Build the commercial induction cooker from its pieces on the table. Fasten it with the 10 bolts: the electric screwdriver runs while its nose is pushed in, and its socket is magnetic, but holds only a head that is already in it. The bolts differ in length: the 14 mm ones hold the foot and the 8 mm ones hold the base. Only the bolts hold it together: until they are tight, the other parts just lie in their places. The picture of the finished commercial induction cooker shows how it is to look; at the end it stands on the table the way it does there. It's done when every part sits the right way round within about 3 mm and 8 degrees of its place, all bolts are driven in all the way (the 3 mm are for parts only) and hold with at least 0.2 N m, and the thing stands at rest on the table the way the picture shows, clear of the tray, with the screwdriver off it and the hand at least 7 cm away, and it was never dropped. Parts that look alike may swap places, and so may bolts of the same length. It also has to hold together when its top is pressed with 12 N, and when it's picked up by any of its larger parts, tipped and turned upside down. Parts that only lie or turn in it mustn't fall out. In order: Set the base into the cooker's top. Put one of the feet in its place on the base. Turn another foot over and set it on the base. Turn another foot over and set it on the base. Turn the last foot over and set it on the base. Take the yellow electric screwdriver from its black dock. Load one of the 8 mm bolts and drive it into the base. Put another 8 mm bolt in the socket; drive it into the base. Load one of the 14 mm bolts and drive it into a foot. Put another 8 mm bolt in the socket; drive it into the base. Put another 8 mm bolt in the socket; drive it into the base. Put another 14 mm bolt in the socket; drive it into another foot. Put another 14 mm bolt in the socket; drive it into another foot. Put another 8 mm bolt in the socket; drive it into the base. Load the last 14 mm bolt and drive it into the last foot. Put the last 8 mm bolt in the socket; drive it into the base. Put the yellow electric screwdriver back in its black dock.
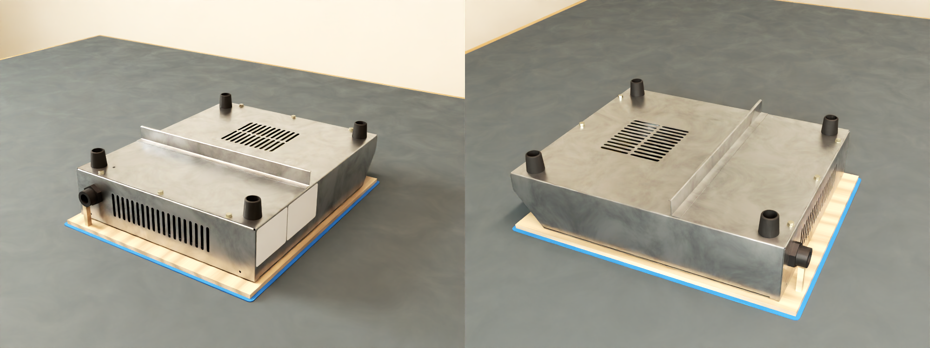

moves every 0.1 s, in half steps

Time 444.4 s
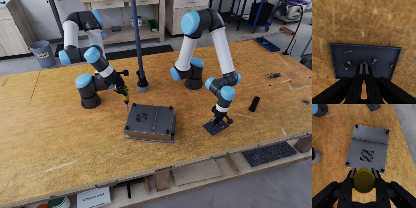C543 R453681471548588502505500400036 L595745461497600505418501443003

R500496500 L500498500
hold
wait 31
L500498500
L500492500
L499484498499496498500
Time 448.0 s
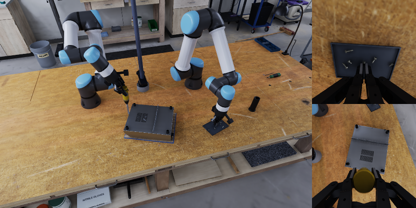C543 R453680471548588503505500400036 L595744461498600505418501442003

L496472498498490497500
L491456497493480493500
L485442493489468488500
L483438490487458485500
L480440489486454483500
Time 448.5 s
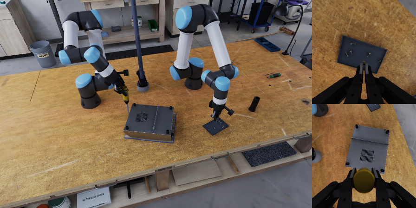C543 R453680471548588503505500400036 L592730459508600496437502422003

L480442489486452480500
R500498500 L478444489488448476500
R503498500 L478450489491448477500
R512496496 L479454488493448476500
R530494494 L480458489496450476500
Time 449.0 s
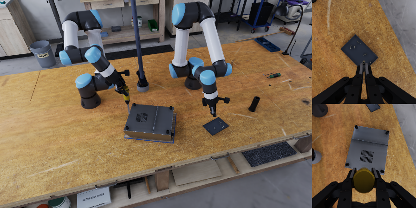C543 R455680470548588503505500400036 L586716456532595495482501402003

R549490490 L479462490498450477500
R569486484 L479466490502450474500
R587484478 L479468490503448473500
R596484477 L477472492504448475500
R597484478 L477476492508448477500
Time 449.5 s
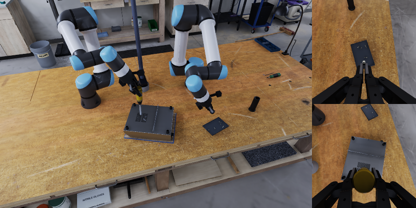C543 R476677465547588503505501400036 L580707454551584515529500404003

R597482478 L477480492511448478500
R599482477 L477484492514448478500
R596482477 L475488493518448480500
R597484478 L475492493519446482500
R599484477 L475494493522446482500
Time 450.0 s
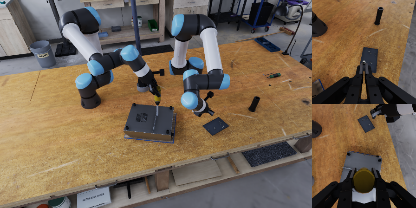C543 R503673459547588503505501400036 L573702451552570550569500428003

R598482476 L475498493523446484500
R599482475 L474502494524444486500
R599482477 L474506494525446490500
R599482477 L474510494526446492500
R593484476 L474514494527446493500
